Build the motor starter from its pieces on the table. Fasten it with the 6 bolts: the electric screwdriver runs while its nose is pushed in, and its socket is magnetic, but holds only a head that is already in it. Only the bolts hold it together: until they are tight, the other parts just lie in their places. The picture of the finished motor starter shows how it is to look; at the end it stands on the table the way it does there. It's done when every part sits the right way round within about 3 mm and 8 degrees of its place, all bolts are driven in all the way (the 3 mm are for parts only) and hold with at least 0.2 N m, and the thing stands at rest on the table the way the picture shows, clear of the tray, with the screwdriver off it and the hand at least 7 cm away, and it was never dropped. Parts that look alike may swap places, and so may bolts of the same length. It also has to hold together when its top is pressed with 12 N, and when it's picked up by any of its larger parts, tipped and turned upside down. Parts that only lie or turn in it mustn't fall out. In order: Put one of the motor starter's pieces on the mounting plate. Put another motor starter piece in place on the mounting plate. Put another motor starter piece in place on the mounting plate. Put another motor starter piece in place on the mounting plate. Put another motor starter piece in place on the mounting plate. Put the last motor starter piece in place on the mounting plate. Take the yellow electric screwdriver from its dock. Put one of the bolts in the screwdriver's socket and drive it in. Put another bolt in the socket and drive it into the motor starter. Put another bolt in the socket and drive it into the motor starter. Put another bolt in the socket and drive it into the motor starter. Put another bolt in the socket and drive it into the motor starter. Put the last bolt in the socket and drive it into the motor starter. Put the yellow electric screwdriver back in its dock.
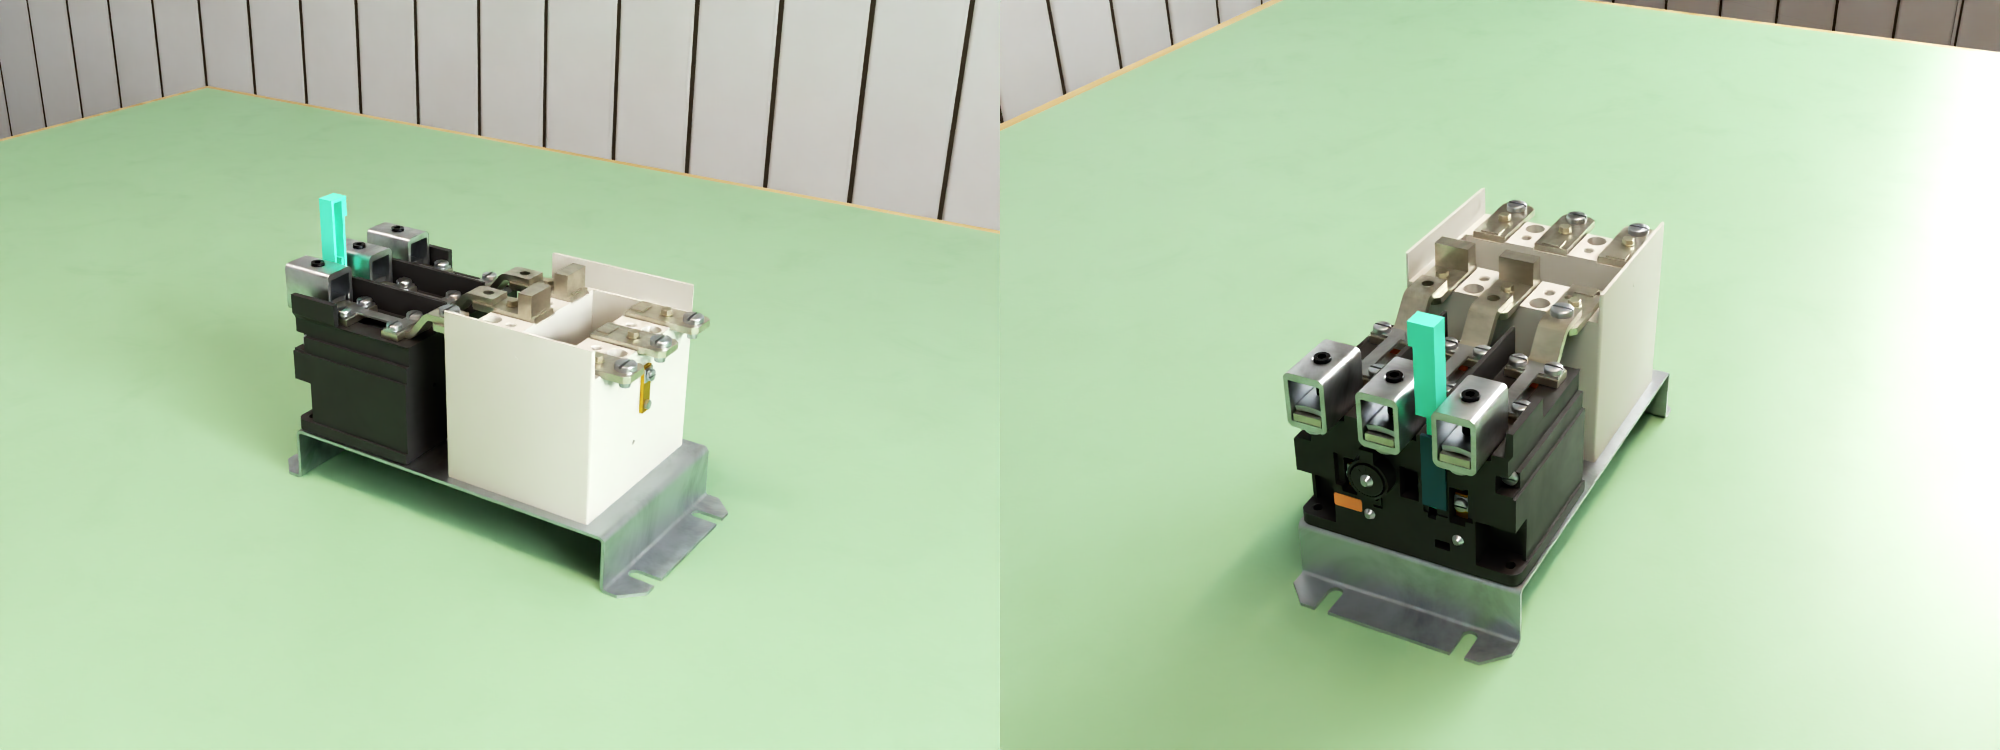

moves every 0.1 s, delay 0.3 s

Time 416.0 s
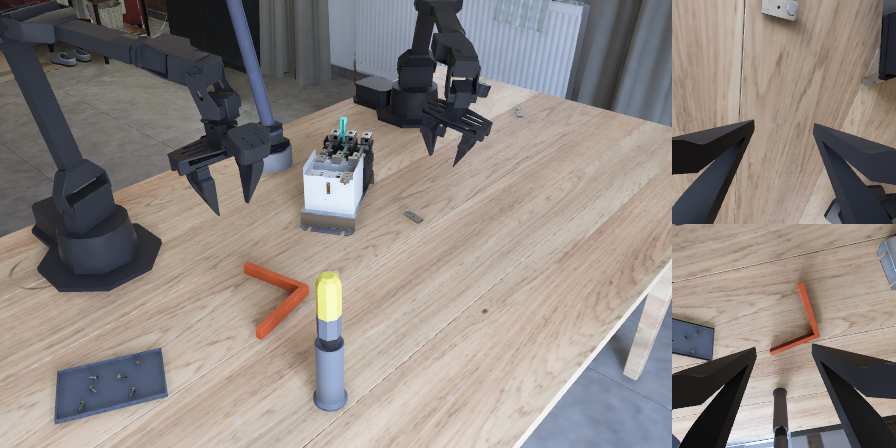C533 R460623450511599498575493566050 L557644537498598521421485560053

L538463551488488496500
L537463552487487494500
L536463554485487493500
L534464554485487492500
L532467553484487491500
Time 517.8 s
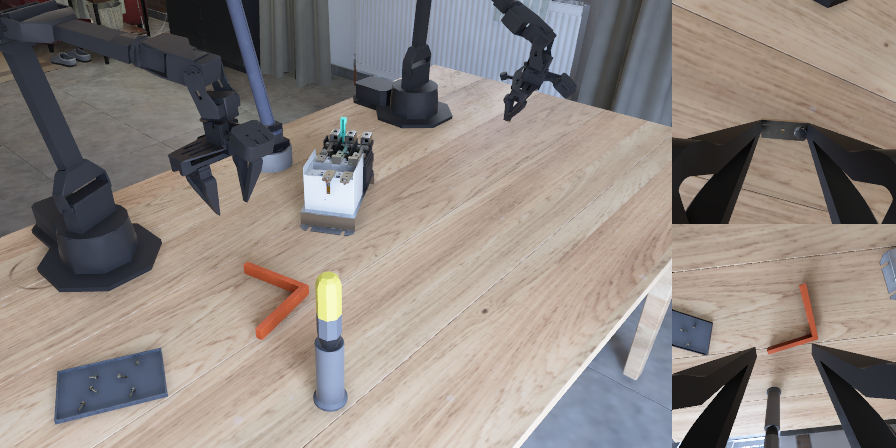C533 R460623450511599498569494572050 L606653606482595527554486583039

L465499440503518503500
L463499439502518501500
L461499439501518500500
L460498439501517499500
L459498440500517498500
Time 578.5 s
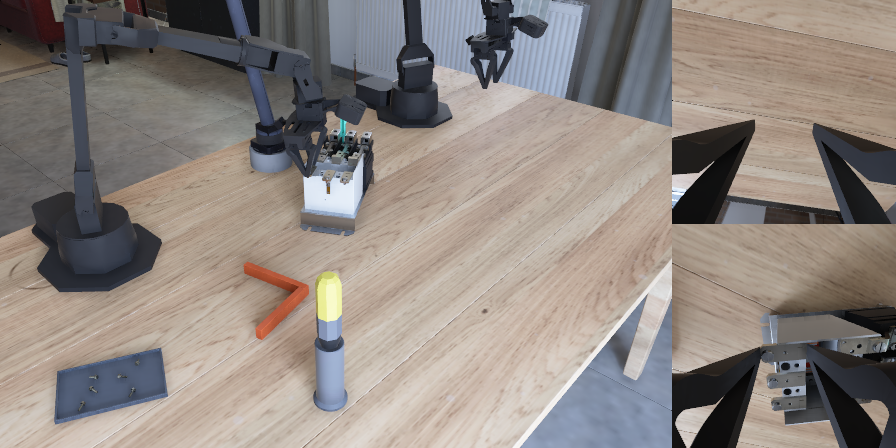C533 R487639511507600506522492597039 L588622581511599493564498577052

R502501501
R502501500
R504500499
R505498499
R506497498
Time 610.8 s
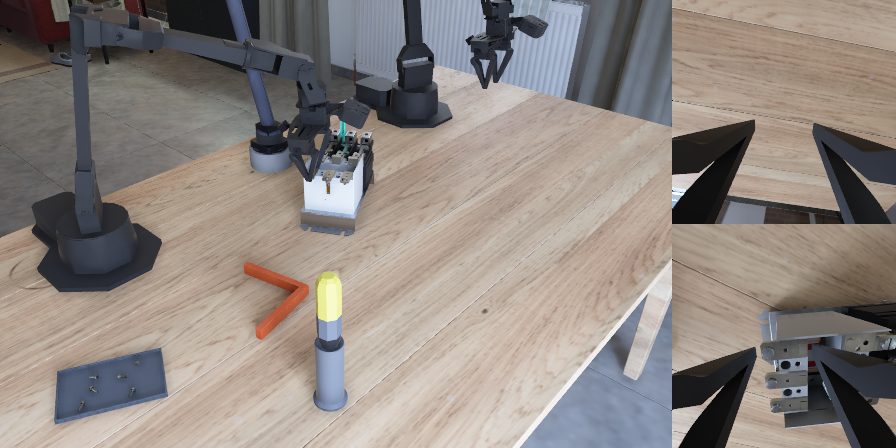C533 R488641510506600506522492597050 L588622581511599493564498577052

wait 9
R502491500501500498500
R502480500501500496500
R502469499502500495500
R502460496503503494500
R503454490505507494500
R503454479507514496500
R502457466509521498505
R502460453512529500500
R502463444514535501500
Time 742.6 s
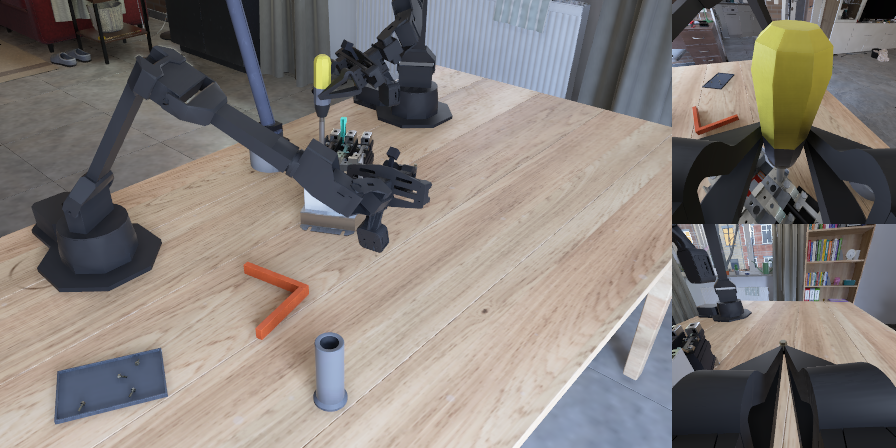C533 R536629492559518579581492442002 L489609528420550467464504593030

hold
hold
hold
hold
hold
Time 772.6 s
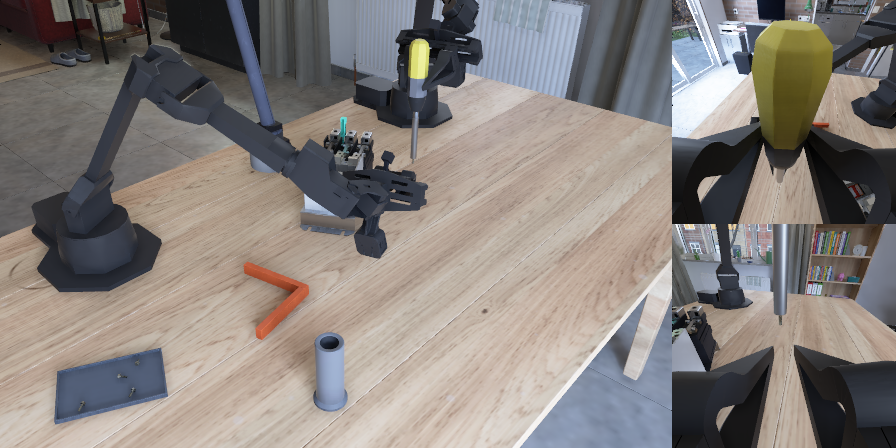C533 R531632488557526578582478448018 L528593497451549428420507560030

R447495459467485482500 L448474551497522501500
R447496458467485483500 L449477552497522501500
R448497456468484484500 L450479553497522501500
R448499454468484485500 L455482549496520502500
R447502454468483486500 L461486544496517502500
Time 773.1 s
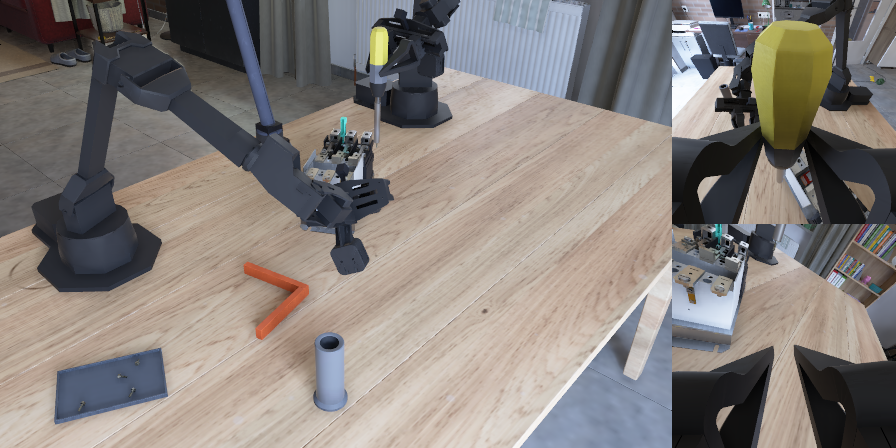C533 R514636475550545573582448476018 L513593510435551443437506577030

R446503453468483488500 L471496531497512503500
R445504452469482489500 L480506519499508502500
R445503452469482490500 L490505510
R444502452469481491500 L497502505
R444501454470480493500 L500498502
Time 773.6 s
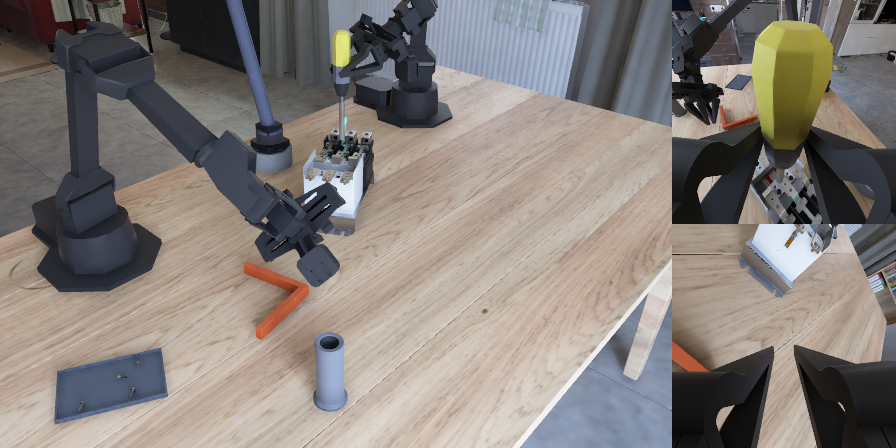C533 R492643456542568560571434525018 L497599524424552462457504590030

R444500454471480495500
R444501455472479496500
R444501454472479498503
R444501454473478499500
R444500454474478501497
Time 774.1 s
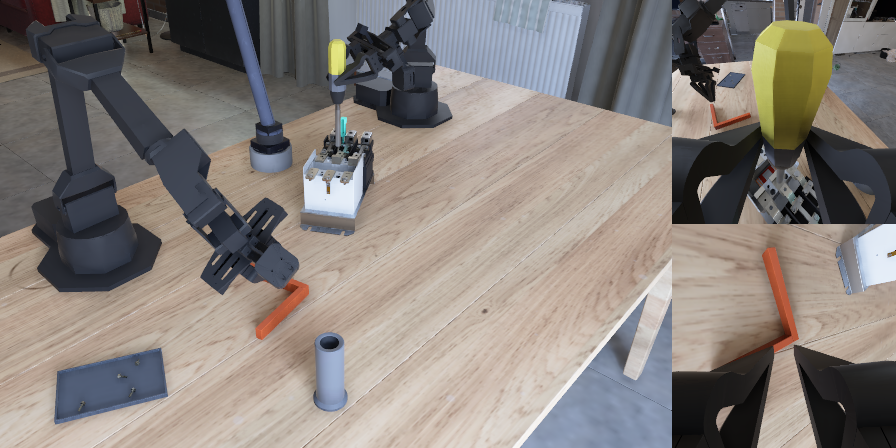C533 R470648438533584543553446566018 L496602526423552463459504591030

R443500454475477502500
R442500455475476504500
R441500455476476505500
R441501456478476507500
R445506460482477508500
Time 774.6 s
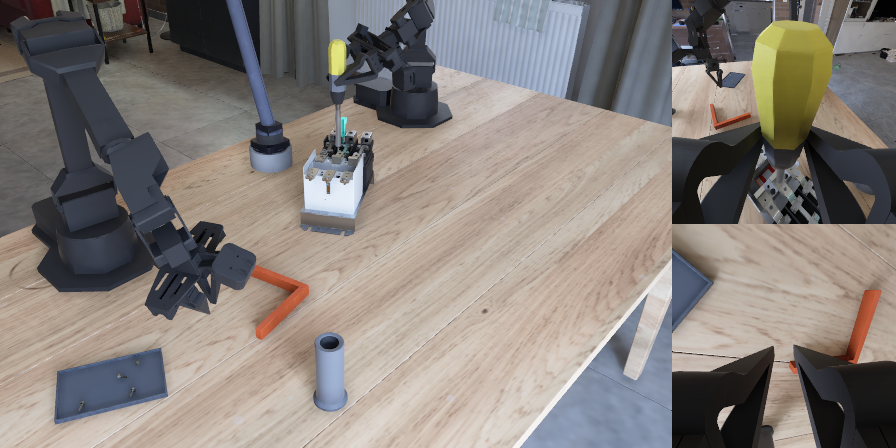C533 R451652423521595525531469590017 L496602526423552463459504591030

R450512465486479508500
R461516474490484507500
R472519482494490505500
R484519490497495504500
R492514495
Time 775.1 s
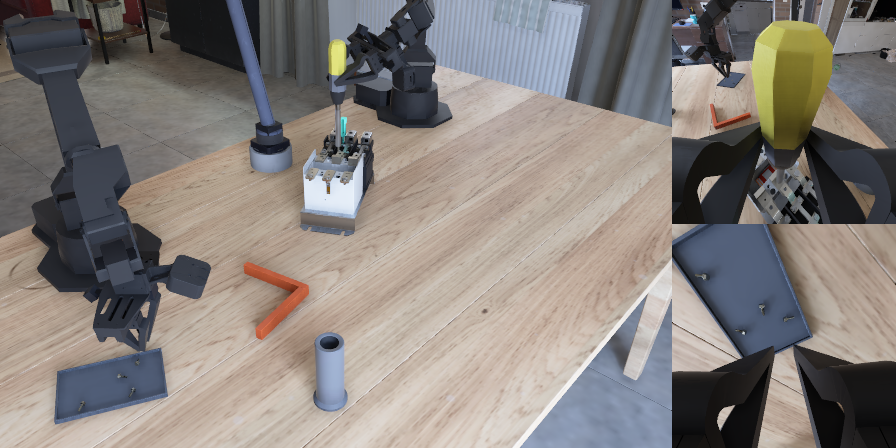C533 R429656407505600505498495600017 L496602526423552463459504591030

R497509498
hold
hold
hold
hold
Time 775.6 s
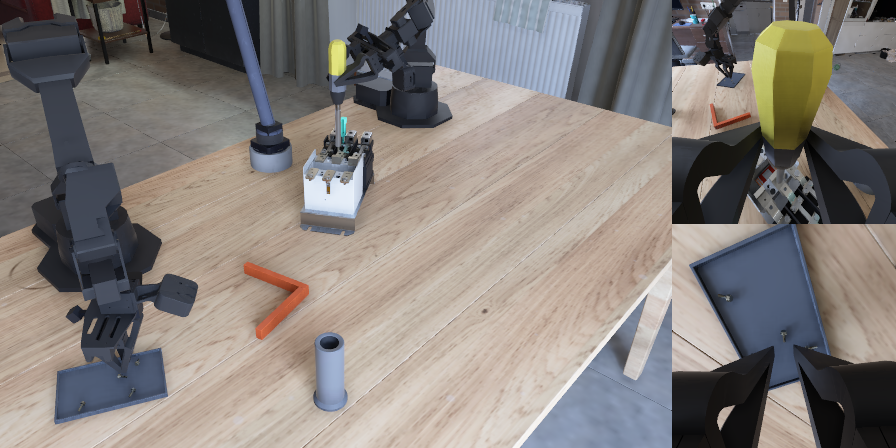C533 R425661404502600503494497600017 L496602526423552463459504591030

hold
hold
hold
hold
hold
hold
L500490500498499502500
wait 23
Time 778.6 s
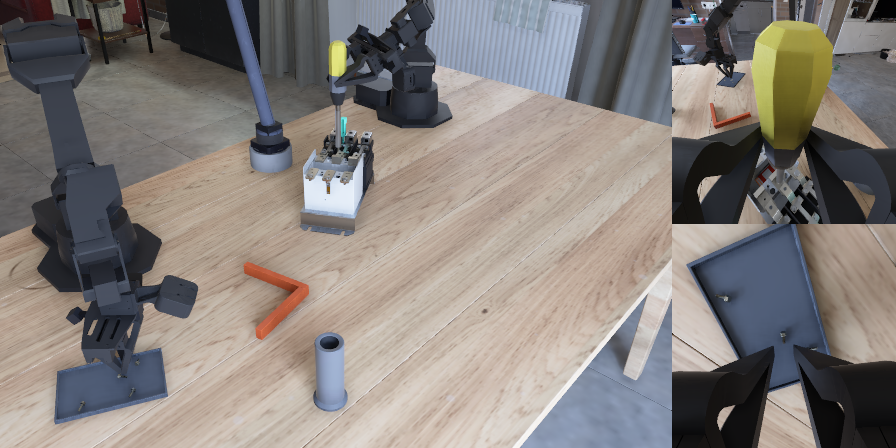C533 R425662405502600503494497600017 L496603526423552463459503591030

hold
hold
hold
hold
hold
hold
hold
hold
hold
L500488500
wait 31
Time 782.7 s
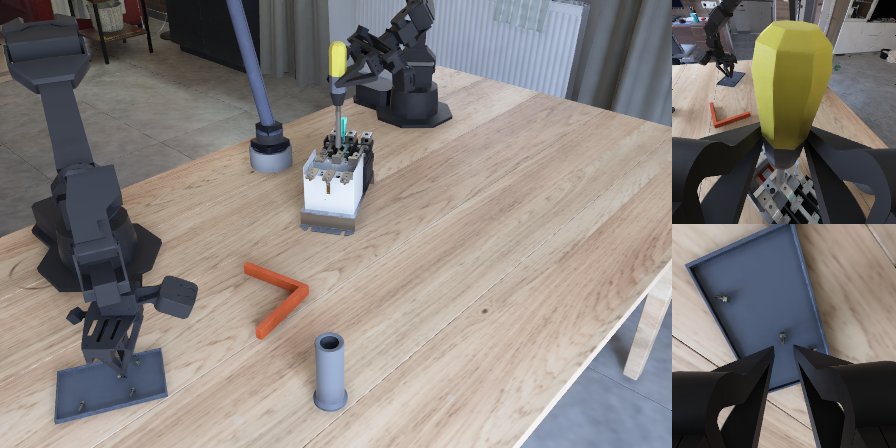C533 R425662405501600503494497600017 L497603526423552463459503591030

hold
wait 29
R500499498499500500503
R500500499 L500490500
R499503499499499500493 L501495500
R499507500 L501499500
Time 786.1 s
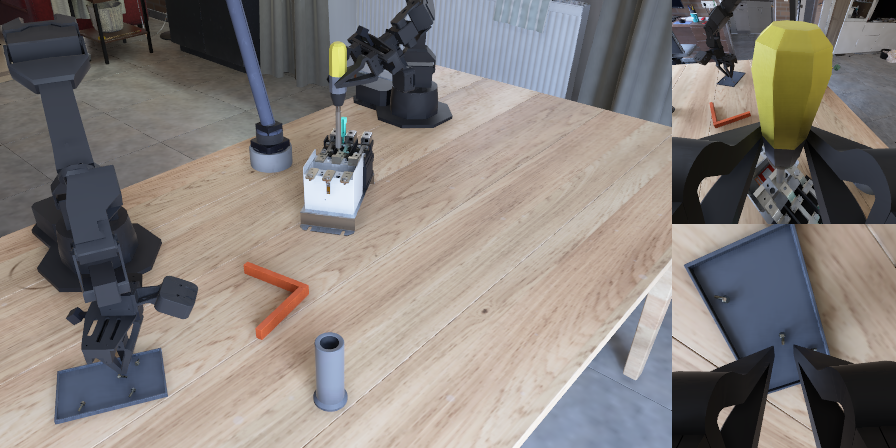C533 R425662405501600503494497600017 L497603526423552463459503591030

R498510501 L500500500
R498511501 L499499499
R498511500 L499498499
R498509500 L499497499
R498507500 L499496500
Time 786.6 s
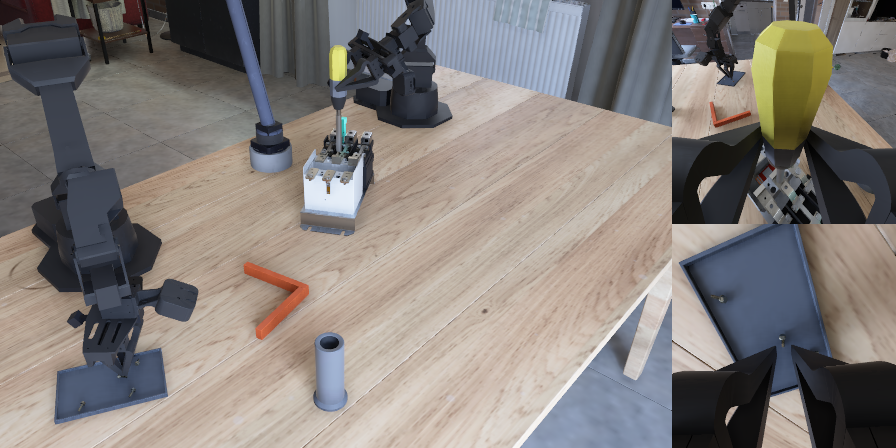C533 R424664405501600503494497600013 L497605526423552463459504591030

hold
R498502499 L499494500
hold
R498502499500500500487
hold
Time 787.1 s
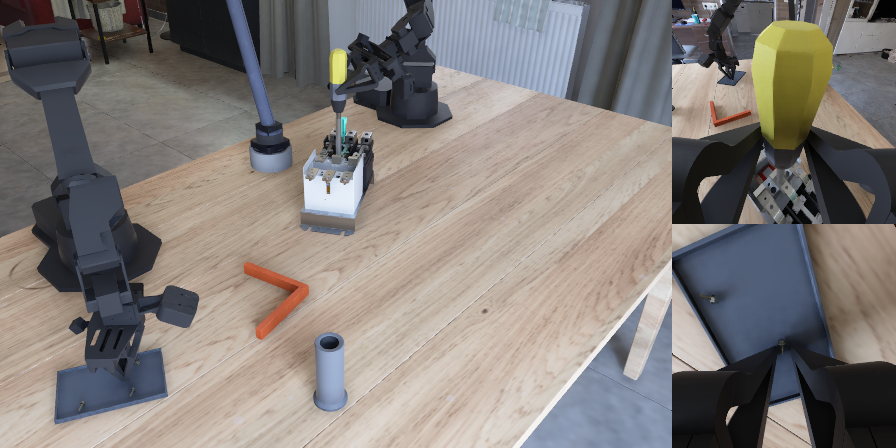C533 R424667405501600503493497600013 L497606525423551463459504591030

hold
hold
hold
hold
hold
hold
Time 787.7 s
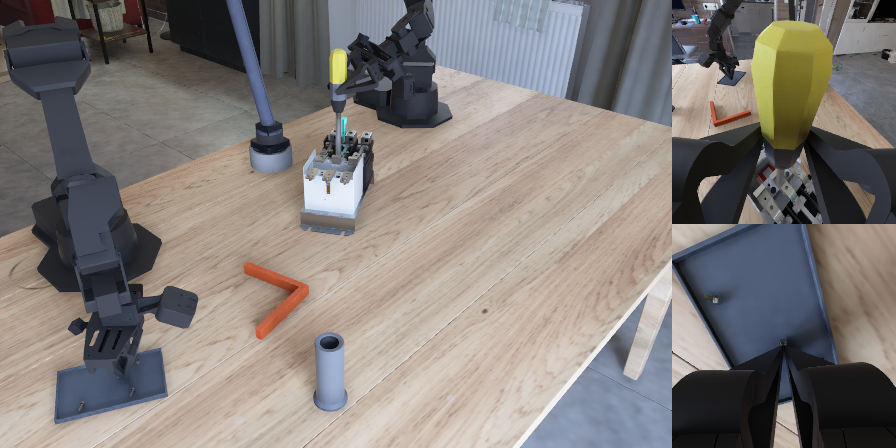C533 R424667404502600502493498600002 L497606525422551463459504591030

hold
hold
hold
hold
hold
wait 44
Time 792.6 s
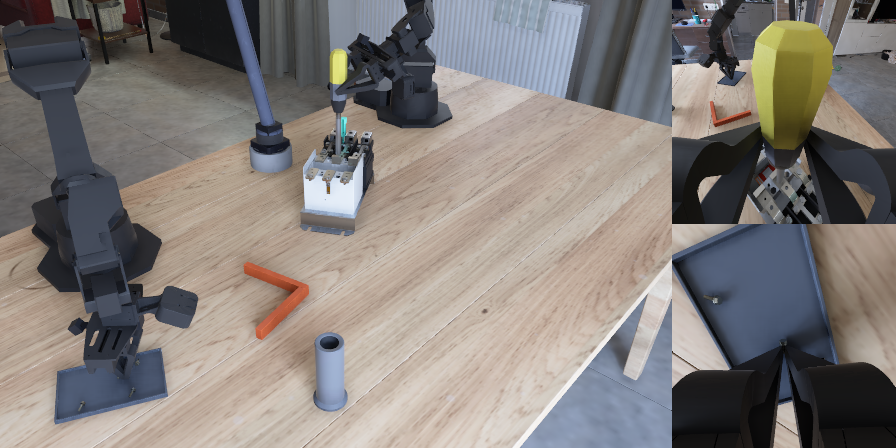C533 R424667404502600502493498600002 L497606525422551463459504591030

hold
hold
L499493501
L499491502
L499490503
hold
L500489504
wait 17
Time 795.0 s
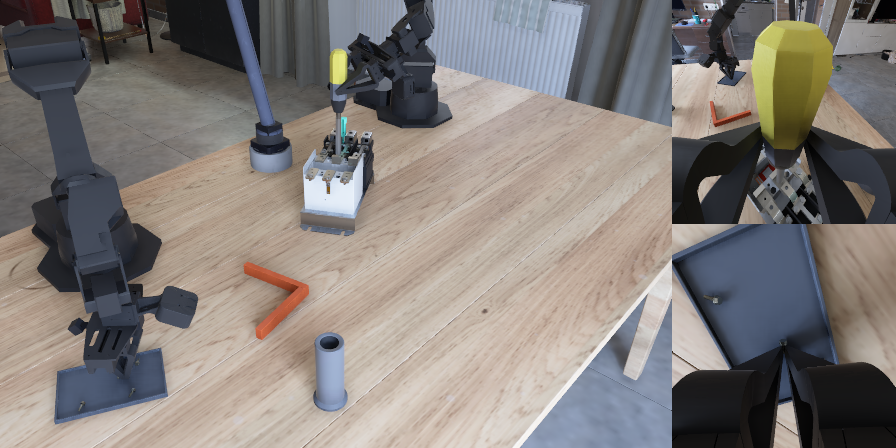C533 R424667404502600502493498600002 L497606525422551463459504591030

hold
hold
hold
hold
hold
hold
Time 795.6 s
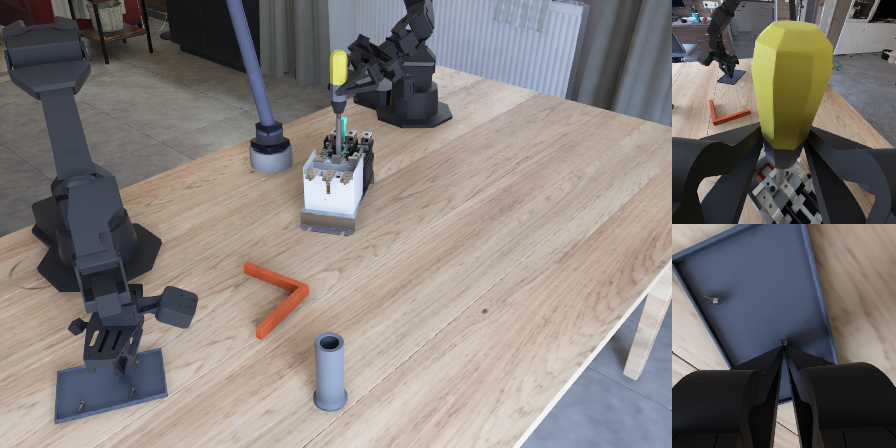C533 R424667404502600502493498600002 L497607526423551463458503591030

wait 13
L499487502
L499490502
L498492501
L497493501
L497493501
hold
hold
L498492501
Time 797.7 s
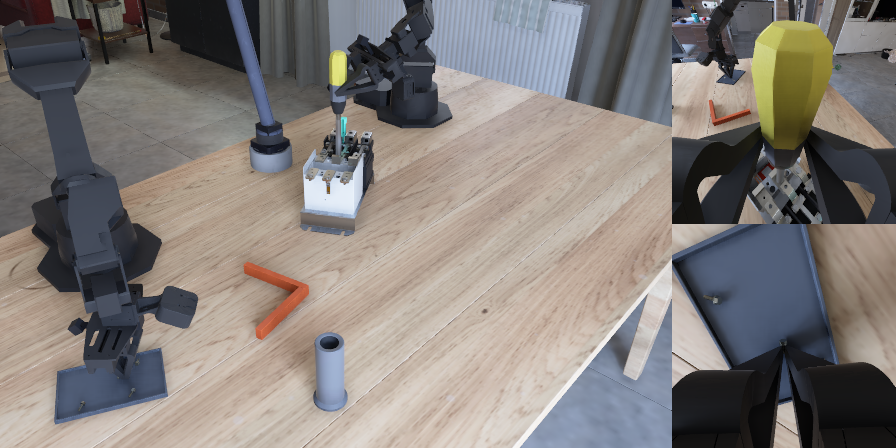C533 R424667404502600502493498600002 L496607526423551463459504591030

hold
hold
hold
hold
hold
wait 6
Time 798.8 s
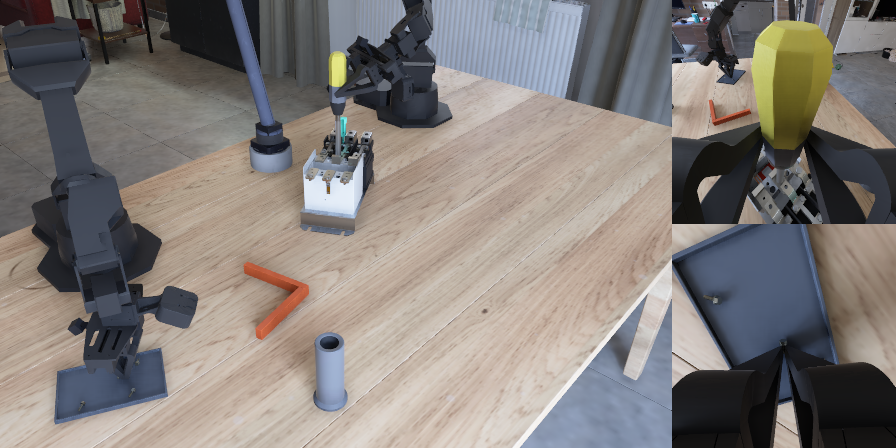C533 R424667404502600502493498600002 L496607526423551463459504591030

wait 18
L499491501
L500493500
L501495501
L503497501
L505499502
L505502503
L505504504
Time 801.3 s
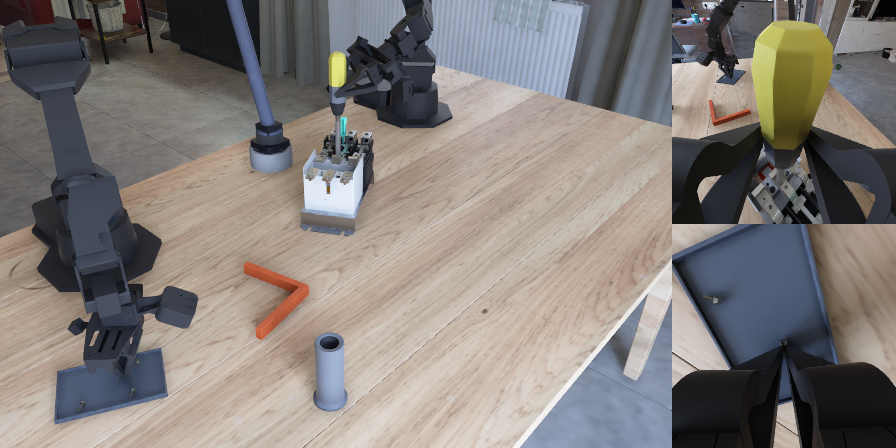C533 R424667404502600502493498600002 L496608526423551463459504591030

L505504503
L505504503
L505505502
hold
hold
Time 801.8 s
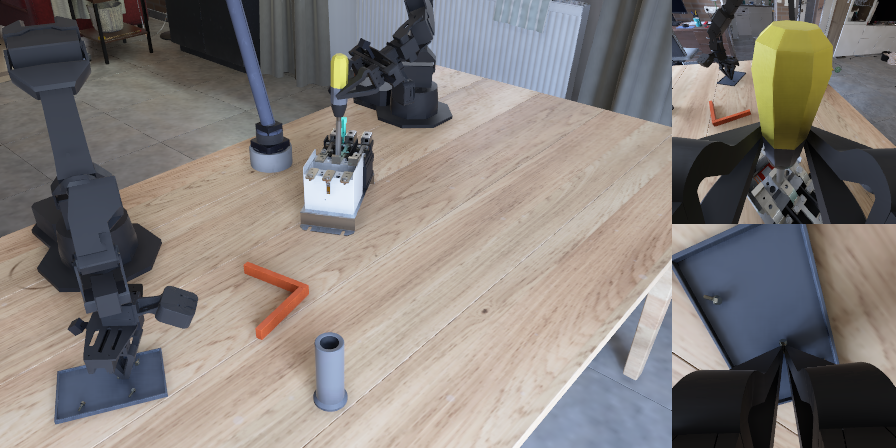C533 R424667404502600502493498600002 L497608526422549462459504591030

L505505502
hold
L505506502
hold
L505506501
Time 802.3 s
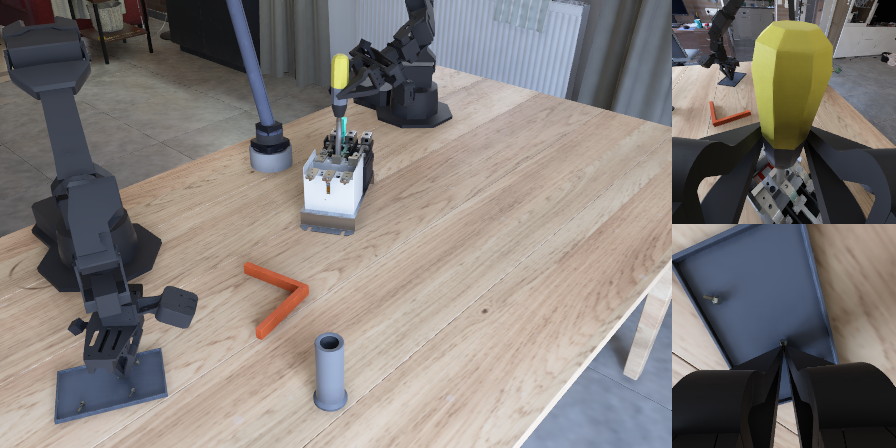C533 R424667404502600502493498600002 L497609526421548462459504591030

hold
L505507501
hold
hold
hold
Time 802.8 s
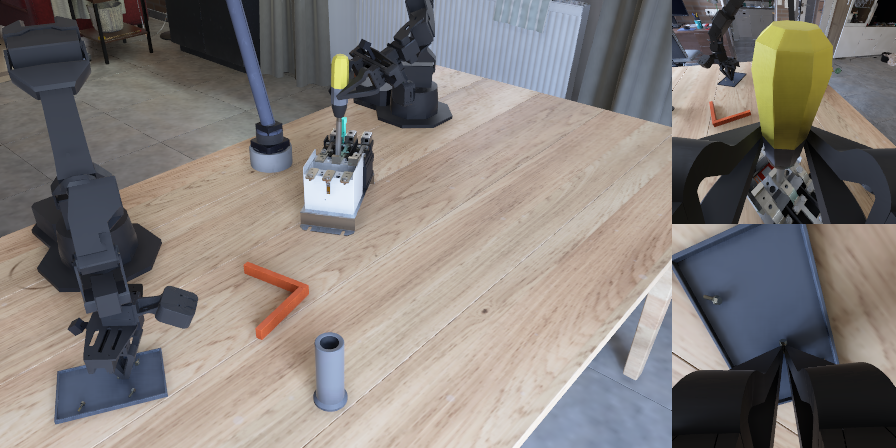C533 R424667404502600502493498600002 L497609526421548462459505591030

L505507501
hold
hold
L505508501
hold
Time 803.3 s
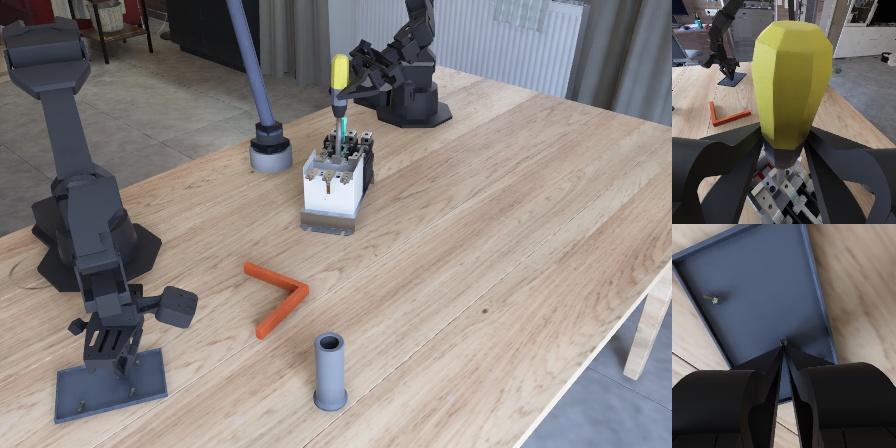C533 R424667404502600502493498600002 L497609526421548462459505591030

hold
hold
L506508501
hold
hold
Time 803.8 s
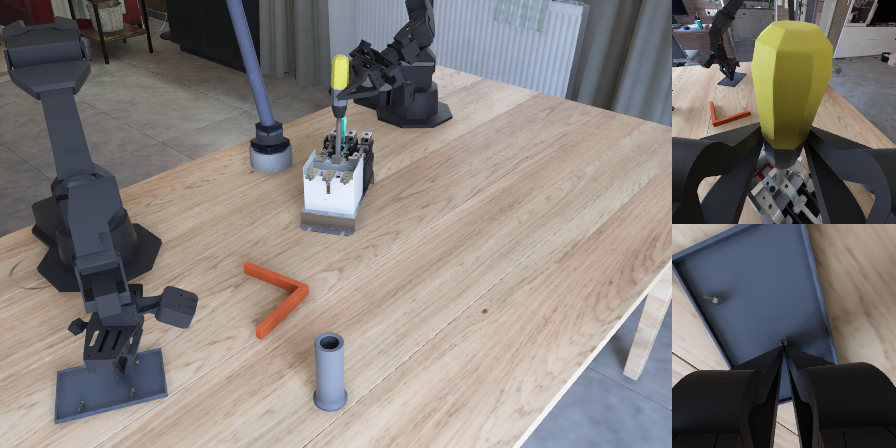C533 R424667404502600502493498600002 L497609526421548462459505591030

L506508501
hold
hold
L505507501
hold
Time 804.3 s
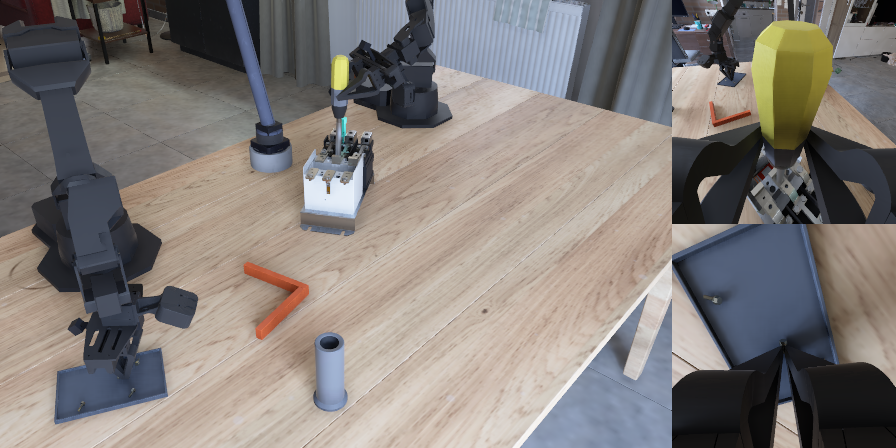C533 R424667404502600502493498600002 L497609527421548462459505591030

hold
L504507502
hold
hold
hold
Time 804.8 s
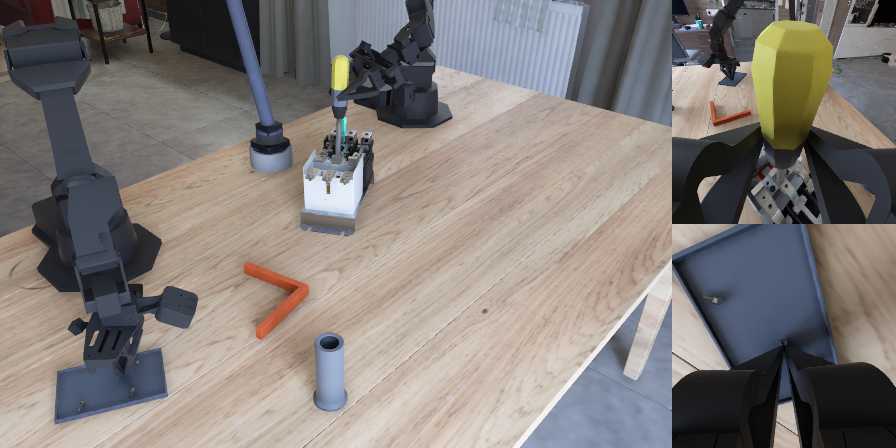C533 R424667404502600502493498600002 L497609526421548461458505591030

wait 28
R501493499499499499500
R504481496496499498500
R509472497496501497500
R515466500497503495500
R525463506499508493500
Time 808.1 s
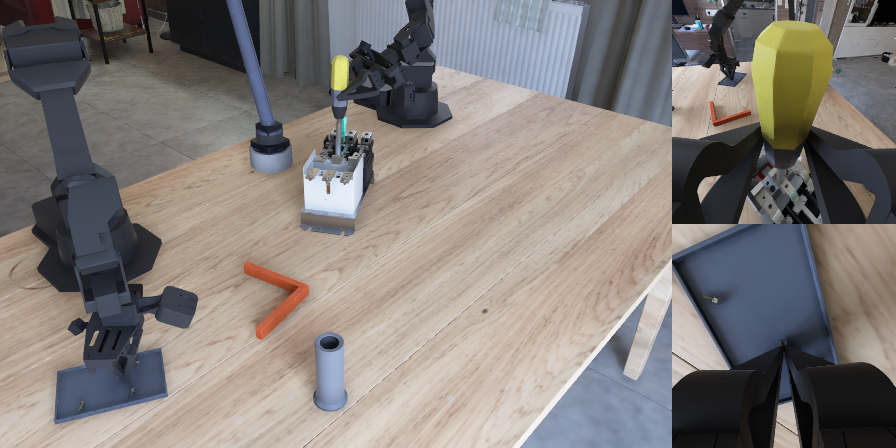C533 R424667404502600502493498600002 L497609526421548462459505591030

R535465515503514491500
R545472526509519490500
R554480534514522491500
R559484539517523491500
R561483540518524492500
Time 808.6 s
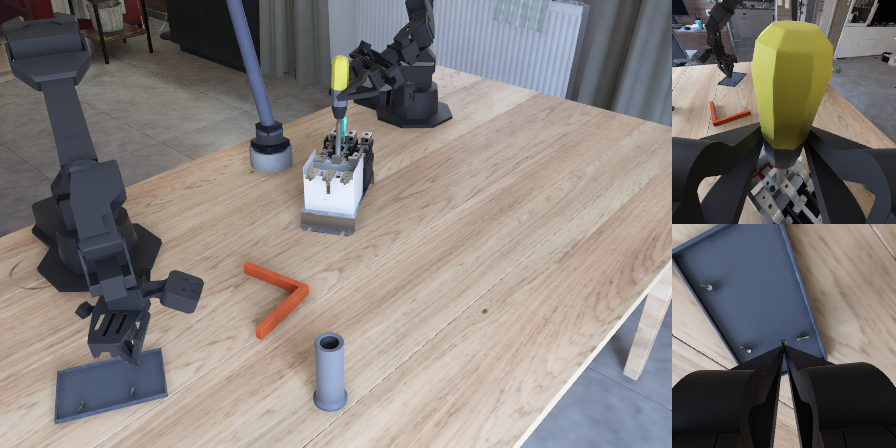C533 R430660409507600506503494600002 L497609526421548461459505591030

R561483540520523493500
R560482540521523494500
R559481540521522495500
R558482540522522496500
R558482540523521497500
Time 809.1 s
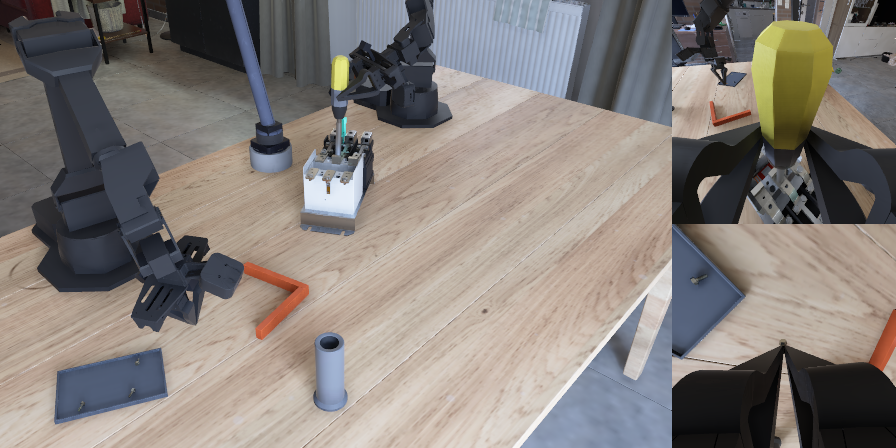C533 R451655424521594525534468589002 L497609526421548461459505591030

R559482541524520499500
R558481541525520500500
R557480542525519502500
R556481543526519503500
R555482543527518505500
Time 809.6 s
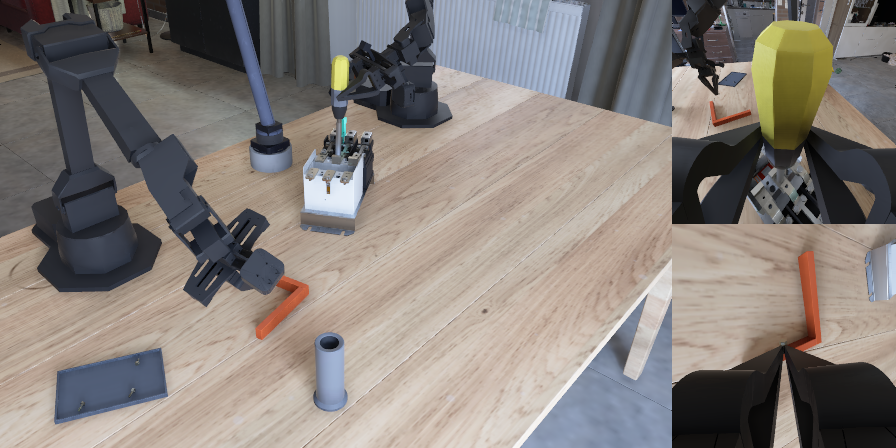C533 R472649440534583545557444560002 L497609526421548461459505591030

R555482545528518506500
R556481546529517507500
R557480546529517507500
R557479544530517508500
R556479542530516509500
